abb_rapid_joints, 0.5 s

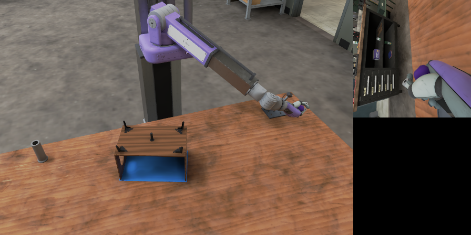R joints -34 68 225 76 -45 31, 598 589 99, -38 92 -1, 66 27 -70, 0, tips 36 65 102, 19 31 73, 6 29 74, -8 26 70, -20 27 70. Torso joints 695. Base. Camera 1567 -364 1031, -74 20 -64, 29 96 -3
MoveAbsJ [-34.3,67.9,224.6,75.6,-45.2,31.2], vmax, fine, tool0;
g_MoveTo 0.0;
Set_thumb [36.0,65.3,102.1];
Set_index [18.9,31.5,73.4];
Set_middle [5.6,29.2,73.9];
Set_ring [-8.2,25.7,69.5];
Set_little [-20.5,27.1,69.6];
Set_torso [695.0];
Set_base [0.0,0.0,0.0];

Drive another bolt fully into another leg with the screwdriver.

MoveAbsJ [-34.3,67.6,218.6,75.8,-42.5,32.3], vmax, fine, tool0;
Set_thumb [33.8,71.5,98.6];
Set_index [19.4,30.4,59.5];
Set_middle [5.7,28.8,72.9];
Set_ring [-8.6,28.6,53.6];
Set_little [-17.3,27.1,52.6];
